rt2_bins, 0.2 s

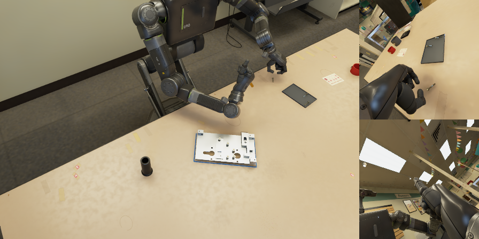R 373 44 257, -87 29 40, 48 64 60, 0, tips 67 94 79, 22 36 73, 5 31 69, -11 27 64, -28 39 74. L 362 353 31, 0 0 -100, -73 -68 0, 6, tips 18 -32 107, 18 -62 108, 6 -43 74, -10 -41 66, -22 -39 59. Base. Camera 1072 -720 1057, -54 35 -77, 54 84 0

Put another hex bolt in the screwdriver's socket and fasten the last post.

0 128 128 128 128 128 128 255 128 128 128 128 128 128 128 128 128 128 128 128 128 128 128 129 127 128 128 128 101 239 128 128 128 128 128 128 128 128 128 128 128 128 128 128 128 128 128 128
